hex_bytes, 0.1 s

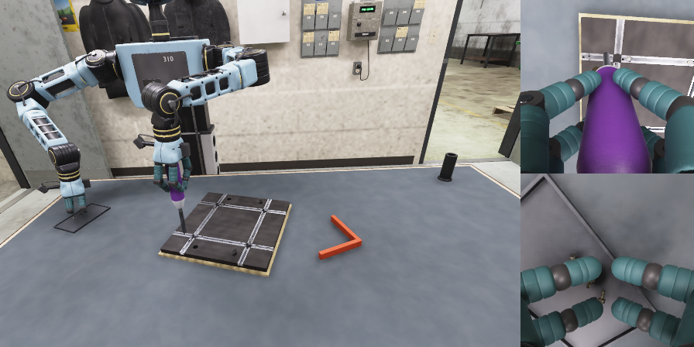R -674 540 802, -10 99 -6, -53 0 85, 6, tips 19 -11 109, 19 11 109, -19 11 109, -19 -11 109. L -234 341 610, -7 100 4, 23 -3 97, 8, tips 21 12 130, 19 -12 130, -19 -6 128, -19 7 128. Base. Camera 548, -2 46 89, 100 5 0

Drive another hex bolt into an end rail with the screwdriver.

800800800800800800F398008008008008008008008008008008008007FA7F783B8117FC81DFFF800800800800800800800800800800800800800800800
